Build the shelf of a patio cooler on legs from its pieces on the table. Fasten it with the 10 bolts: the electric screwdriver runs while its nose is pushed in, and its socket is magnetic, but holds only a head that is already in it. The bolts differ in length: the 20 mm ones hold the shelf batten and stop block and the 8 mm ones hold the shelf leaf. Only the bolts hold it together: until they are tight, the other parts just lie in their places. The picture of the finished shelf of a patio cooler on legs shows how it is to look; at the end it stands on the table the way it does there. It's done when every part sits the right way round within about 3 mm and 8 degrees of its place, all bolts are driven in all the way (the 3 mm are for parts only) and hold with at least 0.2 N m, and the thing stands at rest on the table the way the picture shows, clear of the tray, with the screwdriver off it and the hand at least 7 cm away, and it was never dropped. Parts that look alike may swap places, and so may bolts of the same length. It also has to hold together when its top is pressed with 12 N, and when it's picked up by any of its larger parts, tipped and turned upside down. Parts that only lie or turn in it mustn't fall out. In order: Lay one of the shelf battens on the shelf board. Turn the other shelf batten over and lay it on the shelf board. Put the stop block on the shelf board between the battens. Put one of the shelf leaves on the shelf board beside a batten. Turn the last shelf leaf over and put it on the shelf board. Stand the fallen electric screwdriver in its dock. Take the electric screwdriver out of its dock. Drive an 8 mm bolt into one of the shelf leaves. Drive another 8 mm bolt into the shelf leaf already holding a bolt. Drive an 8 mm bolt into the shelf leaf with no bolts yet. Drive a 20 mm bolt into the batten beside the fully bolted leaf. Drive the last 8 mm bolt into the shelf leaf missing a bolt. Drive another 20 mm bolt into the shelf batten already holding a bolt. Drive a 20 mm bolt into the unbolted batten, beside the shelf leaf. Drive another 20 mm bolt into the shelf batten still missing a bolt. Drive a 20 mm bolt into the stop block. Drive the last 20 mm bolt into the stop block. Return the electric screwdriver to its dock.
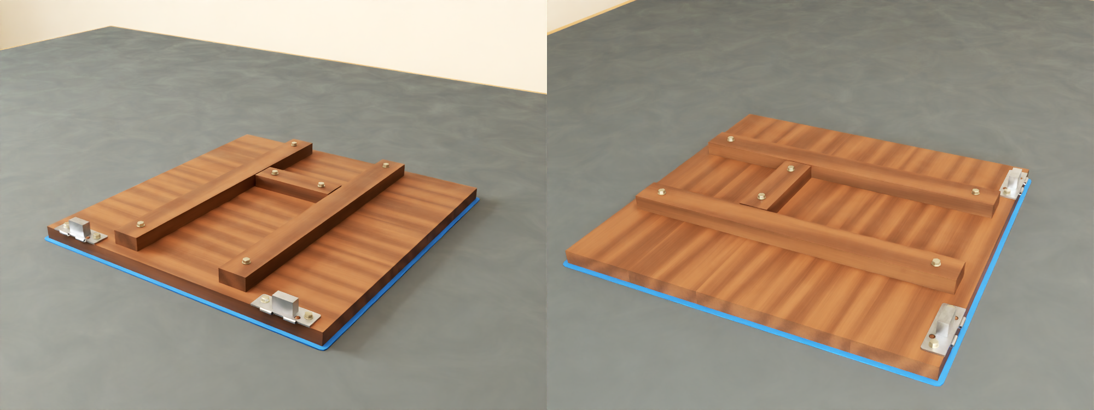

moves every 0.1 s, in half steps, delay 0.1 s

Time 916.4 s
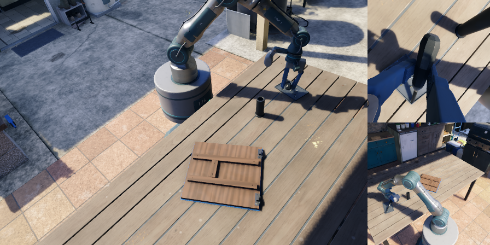C546 R594736515483597482406490533029e531620551

R503498497490480470500
R503498497491480467500
R503498497491480467500
R503498495490480470500
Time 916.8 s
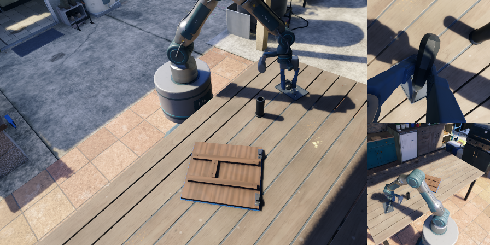C546 R595737515509596475403514520029e522613554

R503498495490480470500
R501498497490482472500
R500498500494490483500
hold
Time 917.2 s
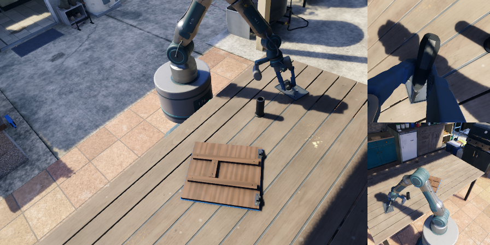C546 R596737514532590472407535506029e515609555

R498496501
R498496501500500500500
hold
hold
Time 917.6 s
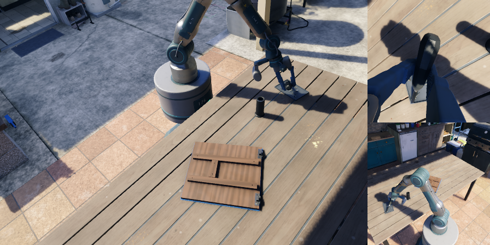C546 R596737514533590472407535506029e515608555

hold
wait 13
R496496499501500502500
R496496499502506512500
R495496504506514523500
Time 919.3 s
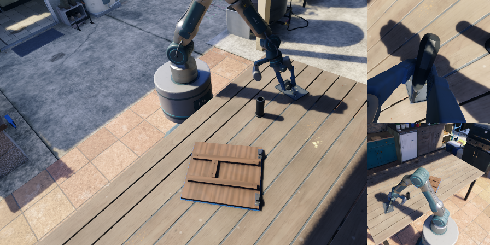C546 R596737514531591472406534506029e515608555

R496494506508518529500
R493494504508520531500
R491494503508520531500
R491494503508518531500
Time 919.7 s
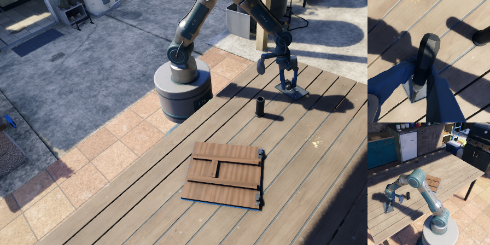C546 R595737515507597475403513521029e520612554

R491492505508518531500
R493492504509518533500
R493492504509518533500
R493492504508518531500
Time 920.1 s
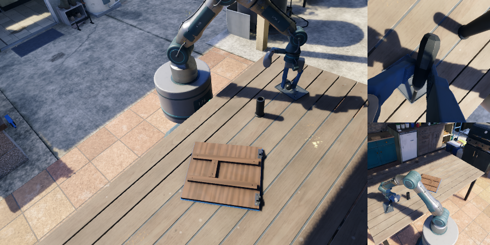C546 R594736515481597483407488534029e529619552

R492492503508518531500
R493492504508518531500
R495492504509518533500
R495492504508520531500
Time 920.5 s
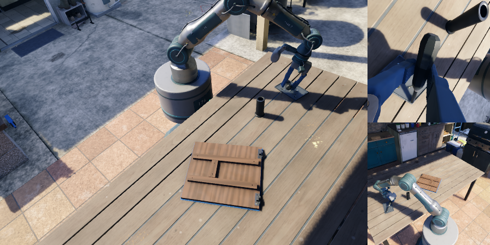C546 R593734516458591493417465544029e539629548

R495492504508520531500
R495492504508518531500
R497494503505512521500
R496496501
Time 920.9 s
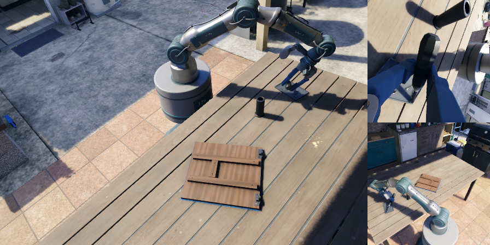C546 R593733517439579505434445551029e549643544

hold
hold
hold
hold
hold
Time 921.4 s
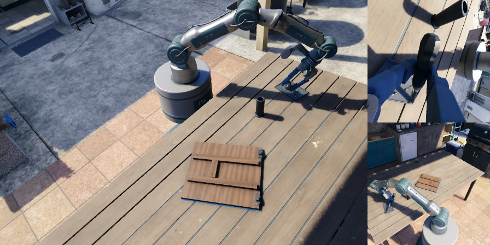C546 R593733517438578506435444552029e550646543

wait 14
R498498501498496494500
R497500499494490483500
R499502498491482473500
R499502498490480470500
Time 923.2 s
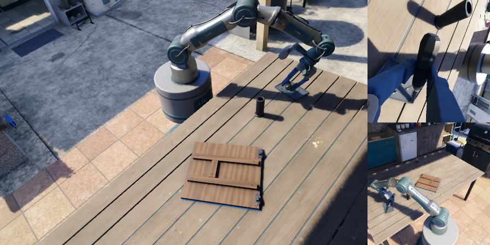C546 R593734517444583502429451550029e548642544

R501502497490480470500
R501504496490480470500
R501504496490478470500
R501504496489478468500
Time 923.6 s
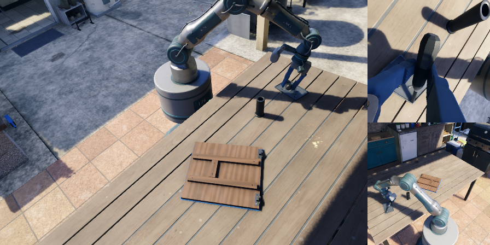C546 R594735516465593490413473542029e539629549

R501502497489480468500
R501502497490480470500
R503500497490480470500
R503500497490478470500
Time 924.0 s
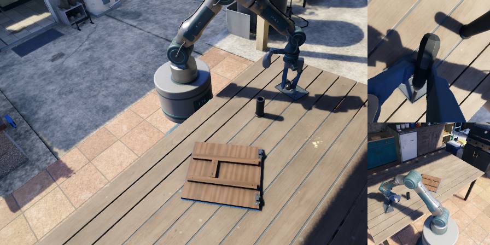C546 R594736515490598480405497530029e528618552

R503500497490478470500
R503500497490480470500
R503500497490480470500
R505498496488480470500
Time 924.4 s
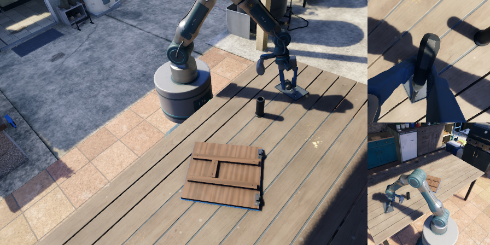C546 R596737515516595474404521516029e520611554

R504498499491482473500
hold
hold
hold
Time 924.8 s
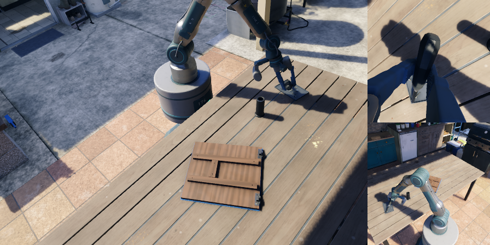C546 R597737514533590472407536506029e515609555

hold
hold
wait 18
R496498499
R495504497505500503500
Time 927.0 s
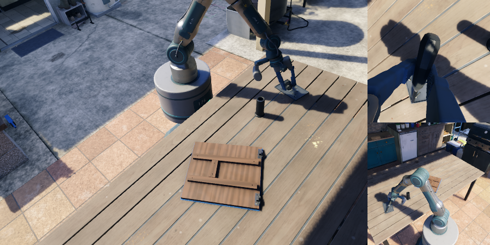C546 R597737514532590472407535506029e515609555

R494510496512502504500
R494514494516504503500
R494512496516502503500
R494504494
